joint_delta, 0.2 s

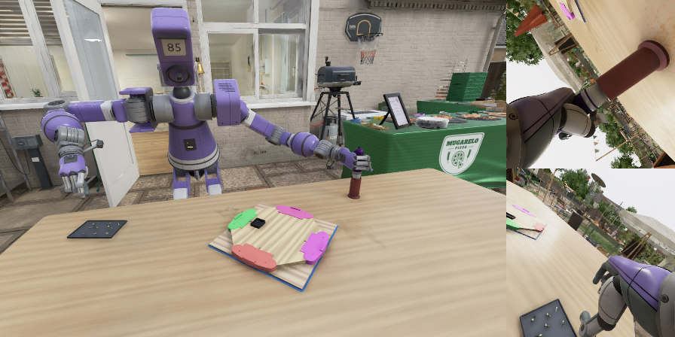R joints 116 102 -98 135 59 -31 29, 427 -303 139, 24 9 -97, 91 32 25, 37, tips 15 11 114, 15 83 114, 6 44 74, -10 40 66. L joints 0 50 38 88 11 1 -46, 431 714 146, 47 88 0, -88 47 1, 0, tips 35 -62 103, 20 -36 73, 5 -36 73, -10 -33 69. Torso joints 356. Base. Camera 1162 101 464, -92 17 -36, 19 98 -3

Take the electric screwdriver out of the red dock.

R500500500500500500500501t500500500m500500499r500500500 L504497500502498497498500t499493496i500492485m501492483r499490483 B500500500
